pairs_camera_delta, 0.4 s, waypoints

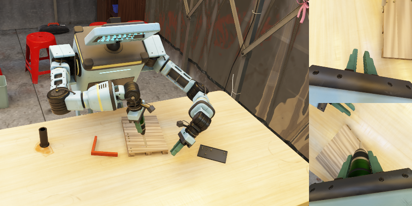R -62 112 1585, 18 77 62, -28 64 -72, 38. L 93 240 1661, -65 75 14, -13 -29 95, 16. Base. Camera 1150, 9 -84 -54

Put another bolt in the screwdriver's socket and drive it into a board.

R: position x=-32 y=-43 z=+74 rotation rx=-0.7 ry=+14.9 rz=+21.0 grip=-37 | L: position x=+99 y=-1 z=+33 rotation rx=-6.0 ry=+42.2 rz=-11.4 grip=-7
